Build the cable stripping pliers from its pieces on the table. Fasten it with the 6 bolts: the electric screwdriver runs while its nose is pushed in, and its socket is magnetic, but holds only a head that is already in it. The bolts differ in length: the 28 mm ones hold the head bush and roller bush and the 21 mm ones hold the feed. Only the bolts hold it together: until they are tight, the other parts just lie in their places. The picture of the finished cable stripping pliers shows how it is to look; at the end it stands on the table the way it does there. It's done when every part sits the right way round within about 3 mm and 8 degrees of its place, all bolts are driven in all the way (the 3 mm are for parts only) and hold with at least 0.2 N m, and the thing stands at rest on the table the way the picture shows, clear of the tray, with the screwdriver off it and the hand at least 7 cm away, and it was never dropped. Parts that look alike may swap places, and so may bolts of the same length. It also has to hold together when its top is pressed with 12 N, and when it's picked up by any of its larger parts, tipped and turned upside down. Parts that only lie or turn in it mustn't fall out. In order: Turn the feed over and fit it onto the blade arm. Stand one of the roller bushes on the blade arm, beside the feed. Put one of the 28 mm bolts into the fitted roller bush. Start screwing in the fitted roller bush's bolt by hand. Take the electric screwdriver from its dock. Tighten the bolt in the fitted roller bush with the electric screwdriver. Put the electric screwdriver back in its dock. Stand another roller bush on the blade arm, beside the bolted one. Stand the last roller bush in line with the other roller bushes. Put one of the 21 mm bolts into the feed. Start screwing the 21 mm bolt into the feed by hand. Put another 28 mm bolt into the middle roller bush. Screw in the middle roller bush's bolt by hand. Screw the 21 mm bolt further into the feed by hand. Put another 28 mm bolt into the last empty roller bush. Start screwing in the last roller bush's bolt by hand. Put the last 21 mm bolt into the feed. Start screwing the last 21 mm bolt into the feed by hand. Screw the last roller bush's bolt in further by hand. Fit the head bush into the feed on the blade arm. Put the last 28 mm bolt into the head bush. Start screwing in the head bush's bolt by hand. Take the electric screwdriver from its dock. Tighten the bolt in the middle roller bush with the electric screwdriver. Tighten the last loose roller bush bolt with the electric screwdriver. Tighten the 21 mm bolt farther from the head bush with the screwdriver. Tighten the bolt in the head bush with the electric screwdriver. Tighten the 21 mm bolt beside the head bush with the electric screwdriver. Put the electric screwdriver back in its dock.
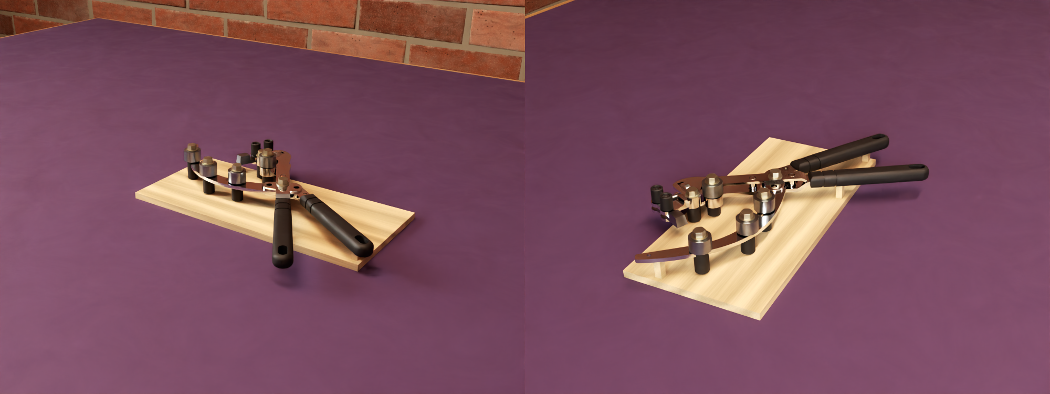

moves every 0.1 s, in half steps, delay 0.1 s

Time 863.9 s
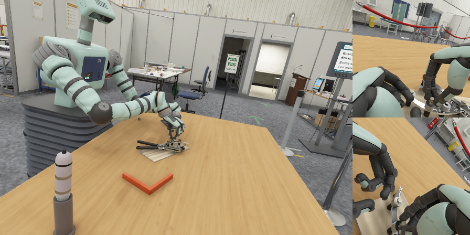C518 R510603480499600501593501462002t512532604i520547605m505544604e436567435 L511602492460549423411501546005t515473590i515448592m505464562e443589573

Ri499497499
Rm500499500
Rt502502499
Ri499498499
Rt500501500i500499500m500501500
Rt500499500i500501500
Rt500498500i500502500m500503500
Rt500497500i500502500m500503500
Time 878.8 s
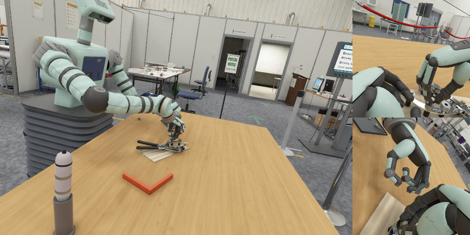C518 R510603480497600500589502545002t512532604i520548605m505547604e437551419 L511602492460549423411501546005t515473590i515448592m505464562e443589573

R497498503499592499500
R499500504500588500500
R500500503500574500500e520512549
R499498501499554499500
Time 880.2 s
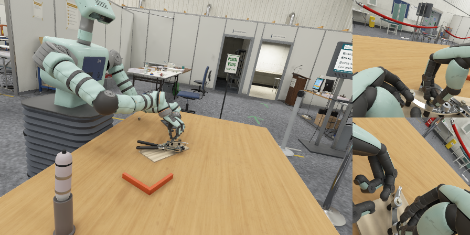C518 R510603480499600501592501461004t511531604i520548605m505546604e441556431 L511602492460549423411501546005t515473590i515448592m505464562e443589573

Ri500503500m500504500
R497498500t501497500
Rt501499500
R497496500500492500500t501499500i500501500m500501501
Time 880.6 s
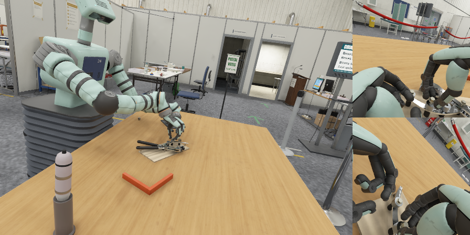C518 R510603480499600501592502462010t512528604i520551605m505550604e441556431 L511602492460549423411501546005t515473590i515448592m505464562e443589573

R497496500500474500500t501499500m500501501
R497498500500450500500m500501501
R497498497500428500500
R497496497503414500500
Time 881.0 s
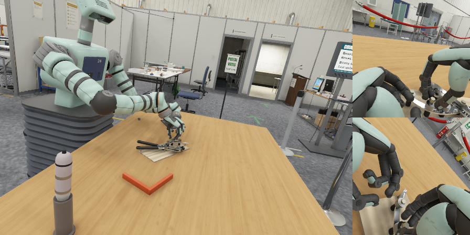C518 R510603480498600500599502488012t513527604i520552605m505551605e439554424 L511602493460549423411501546005t515473590i515448592m505464562e443589573

R497496497503410500500
R499498499500408500500
R500496500500408500500
R501494499503410500500
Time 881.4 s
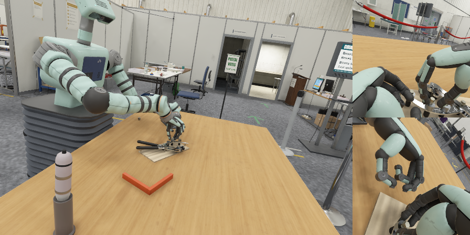C518 R510604480498600498584503554012t513527604i520552605m505552605e437550418 L511602492460549423411501546005t515473590i515448592m505464562e443589573

R501494499503410500500
R500496500501408501500
R499496501501410501500
R497494503503418500500
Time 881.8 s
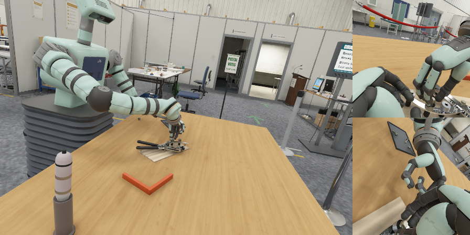C518 R511603480499600498538502593012t513527604i520552605m505552605e440551424 L511602492460549423411501546005t515473590i515448592m505464562e443589573

R497494503501436499500
R496496502500458500500
R494498500499480501500
hold
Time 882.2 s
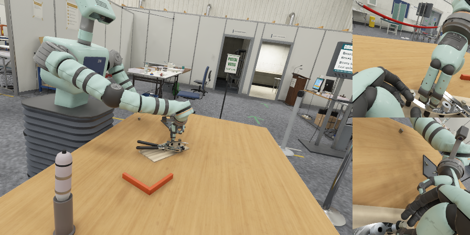C518 R511603481499600500489500599012t513527604i520552605m505552605e447549438 L511602492460549423411501546005t515473590i515448592m505464562e443589573

hold
Rt500505500i500496500m500495500
hold
Rt500503500i500497500m500498500
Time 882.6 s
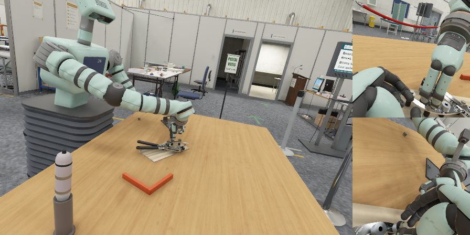C518 R511603481499600499487501599007t513529605i520549605m505548606e447549440 L511602492460549423411501546005t515473590i515448592m505464562e443589573

Rt500503499m500499499
R497496500499510499500
R497496500499528499500t500504499i500498499m500498499
R494496500500550500500
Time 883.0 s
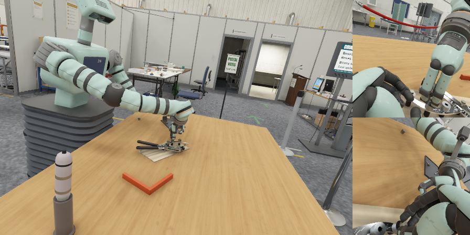C518 R511603481499600498497502600005t513531604i520548605m505547605e446550435 L511602492460549423411501546005t515473590i515448592m505464562e443589573

R496496499500572500500
R496498499500584500500t501503499m500499500e469496430
R496498499501588499500
R497498500501590499500
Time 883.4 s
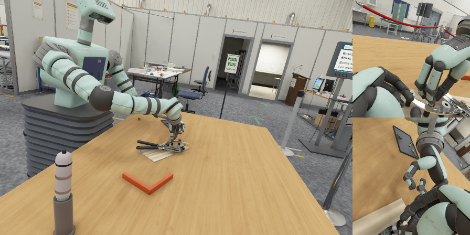C518 R511603480498600498555502583003t512532604i520548605m505546605e439549420 L511602492460549423411501546005t515473590i515448592m505464562e443589573

R496498502501590499500
R496498504500590500500
R497498503500590500500
R499498501501592499500
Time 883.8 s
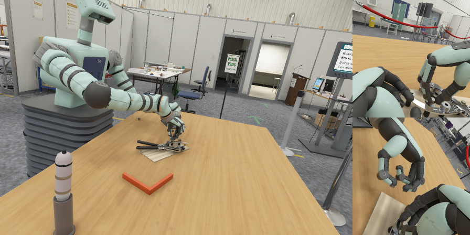C518 R510603480497600500596502529003t512532604i520548605m505547605e439547419 L511602492460549423411501546005t515473590i515448592m505464562e443589573

R499498501499592499500
R499498501499582499500
R499498501499564499500
R499498501497542500500
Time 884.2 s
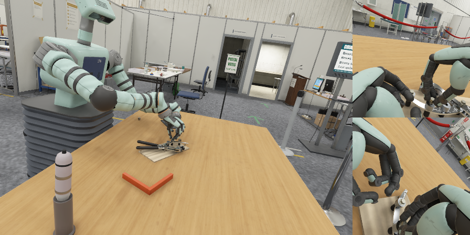C518 R510603480499600503597502474003t512532604i520548605m505546605e441550425 L511602492460549423411501546005t515473590i515448592m505464562e443589573

R499498501497520500500
hold
hold
hold
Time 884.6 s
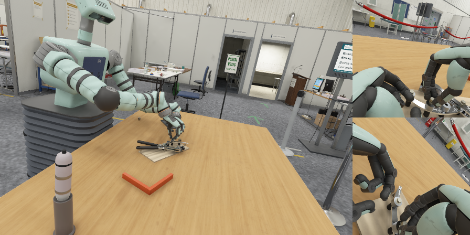C518 R510603480499600501592501462003t512532604i520548605m505546605e443551429 L511602492460549423411501546005t515473590i515448592m505464562e443589573

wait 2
R497498503
hold
R496498504
hold
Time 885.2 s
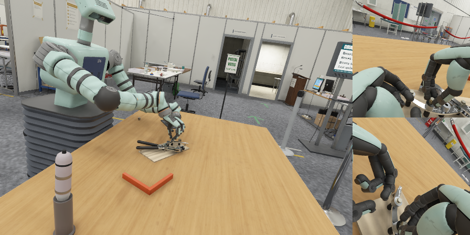C518 R509603480499600501592501462003t512532604i520548605m505547605e443551429 L511602492460549423411501546005t515473590i515448592m505464562e443589573

hold
Rt500501500
Rt500499500i500501500m500501500
Rt500498500
Rt500497500i500502500m500502500
Rt500497500i500503500m500503500
Rm500503501
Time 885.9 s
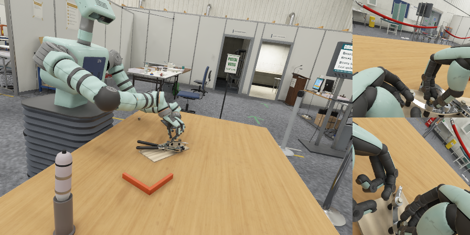C518 R509603480499600501592501462007t512530604i520550605m505548604e443551430 L511602492460549423411501546005t515473590i515448592m505464562e443589573

R499498501i500501500m500503501
Rt500499500
R499496501
R499492501m500501500
R497484500
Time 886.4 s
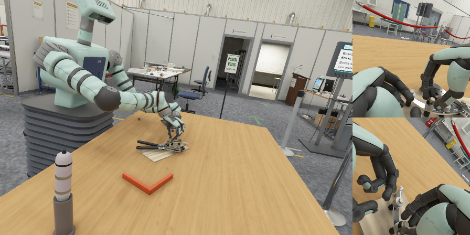C518 R509603481499600501592502462010t512528604i520551605m505551605e443551430 L511602492460549423411501546005t515473590i515448592m505464562e443589573

R497478500
R499480499t500499500i500501500m500501500
R499488499
R497494500t500498501
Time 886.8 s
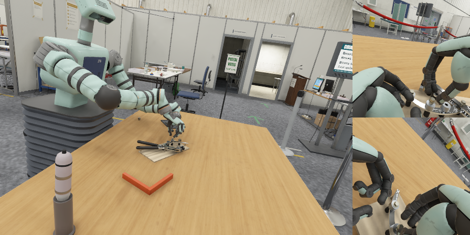C518 R509600481499600502592501462011t512528604i520551605m505552605e443550429 L511602492460549423411501546005t515473590i515448592m505464562e443589573

Ri500501501
R497496500
Rm501500500
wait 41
R499496499
hold
R500496497
R500498497
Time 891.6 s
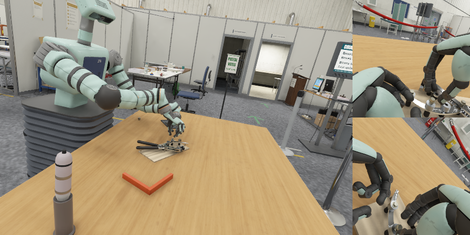C518 R510599480499600501592502462014t512526605i520552606m506552605e443550429 L511602492460549423411501546005t515473590i515448592m505464562e443589573

R500498497500490500500
R499496499500472500500
R497496500500450500500
R497496500500426500500
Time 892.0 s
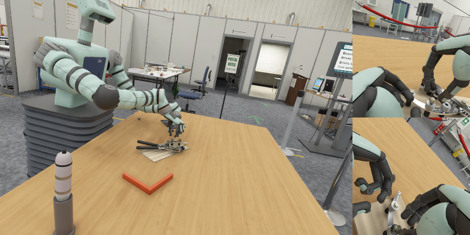C518 R510599480498600501597502476014t512526605i520552606m506552605e442549427 L511602492460549423411501546005t515473590i515448592m505464562e443589573

R499496499500412500500
R499496499501410501500
R500496500501410501500
R500496500503408500500
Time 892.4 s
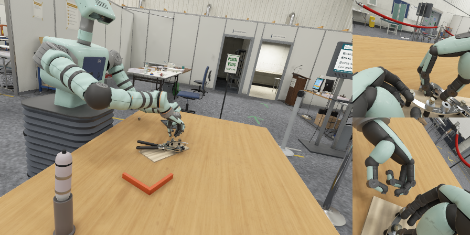C518 R510600480497600499591503540014t512526605i520552606m506552605e439547418 L511602492460549423411501546005t515473590i515448592m505464562e443589573

R501496499503410500500
R500494500503410500500
R497494500503410500500
R497496500501408499500
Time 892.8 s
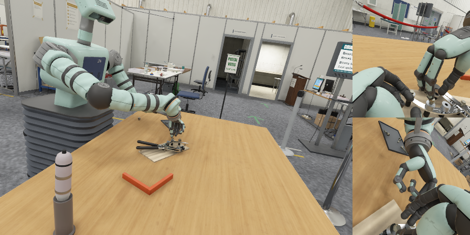C518 R511599480498600499544502590014t512526605i520552606m506552605e440547420 L511602492460549423411501546005t515473590i515448592m505464562e443589573

R497496503501418499500
R496496504500438500500
R496498502499462501500
R496502499497484500500
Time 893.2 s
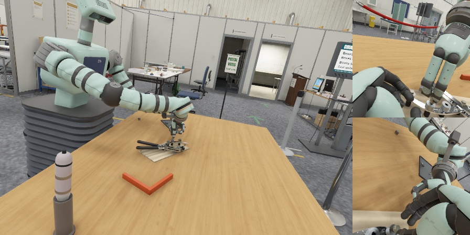C518 R511599481499600500489500599014t512526605i520552606m506552605e447547437 L512602492460549423411501546005t515473590i515448592m505464562e443589573

R496506499
R497512497
R496514499
R497510500500500500500
